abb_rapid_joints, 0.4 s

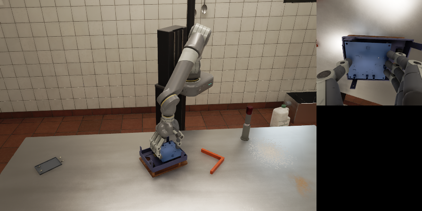R joints 44 45 -29 93 10 58 13, 313 -540 79, -1 -1 -100, -36 -93 1, 95, tips 0 -61 176, 30 57 178, 0 57 178, -30 57 178. Torso joints 705. Base. Camera 982 -1346 883, -59 66 -47, 75 66 -2
MoveAbsJ [43.8,44.6,-29.1,92.6,10.0,58.2,13.0], vmax, fine, tool0;
g_MoveTo 94.8;
Set_thumb [0.0,-61.4,175.8];
Set_index [30.3,56.6,177.9];
Set_middle [0.0,56.6,178.0];
Set_ring [-30.3,56.8,178.0];
Set_torso [705.2];
Set_base [0.0,0.0,0.0];

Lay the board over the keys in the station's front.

MoveAbsJ [43.9,45.0,-28.9,92.5,10.3,57.9,13.1], vmax, fine, tool0;
g_MoveTo 79.9;
Set_thumb [0.0,-42.7,174.9];
Set_index [30.3,45.9,177.7];
Set_middle [0.0,46.0,177.8];
Set_ring [-30.3,46.2,177.9];
